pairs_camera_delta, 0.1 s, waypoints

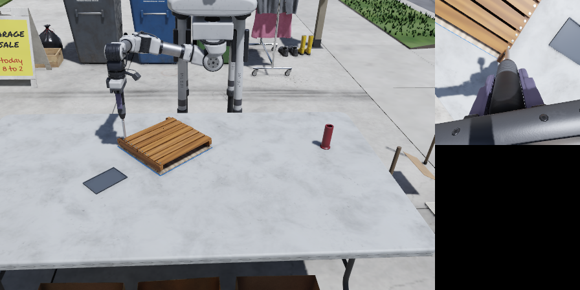R -406 -173 1593, -3 84 55, 2 55 -84, 34. Base. Camera 1727, 2 -84 -54

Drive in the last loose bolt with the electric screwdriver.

position x=+6 y=+2 z=-3 rotation rx=+0.1 ry=-0.2 rz=-0.1 grip=-13 | base forward=+0 left=+0 turn_left=+0.0
